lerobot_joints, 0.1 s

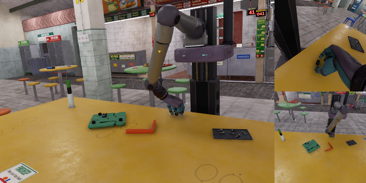R joints -2 82 -25 106 -118 -58 6, 246 -46 17, -33 -10 -94, -30 95 0, 21, tips 15 22 124, 16 72 126, 6 43 74, -10 40 66, -22 39 60. Torso joints 819. Base. Camera 1306 466 421, -79 -58 -22, -57 81 -8
{"j1.pos": -1.9, "j2.pos": 82.0, "j3.pos": -24.5, "j4.pos": 105.5, "j5.pos": -118.3, "j6.pos": -57.7, "j7.pos": 5.8, "grip.pos": 22, "thumb_x.pos": 14.8, "thumb_y.pos": 21.6, "thumb_z.pos": 124.5, "index_x.pos": 15.5, "index_y.pos": 72.4, "index_z.pos": 125.8, "middle_x.pos": 6.5, "middle_y.pos": 43.5, "middle_z.pos": 74.0, "ring_x.pos": -9.8, "ring_y.pos": 40.2, "ring_z.pos": 66.0, "little_x.pos": -21.5, "little_y.pos": 39.0, "little_z.pos": 59.6, "t1.pos": 818.9, "forward.pos": 0.0, "left.pos": 0.0, "turn_left.pos": 0.0}

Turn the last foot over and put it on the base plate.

{"j1.pos": 6.3, "j2.pos": 78.6, "j3.pos": -20.4, "j4.pos": 112.0, "j5.pos": -111.4, "j6.pos": -50.6, "j7.pos": -12.9, "grip.pos": 22, "thumb_x.pos": 14.9, "thumb_y.pos": 21.4, "thumb_z.pos": 124.4, "index_x.pos": 15.4, "index_y.pos": 72.2, "index_z.pos": 125.8, "middle_x.pos": 5.7, "middle_y.pos": 43.6, "middle_z.pos": 74.1, "ring_x.pos": -9.8, "ring_y.pos": 40.3, "ring_z.pos": 66.3, "little_x.pos": -20.8, "little_y.pos": 39.0, "little_z.pos": 59.0, "t1.pos": 819.9, "forward.pos": 0.0, "left.pos": 0.0, "turn_left.pos": 0.0}
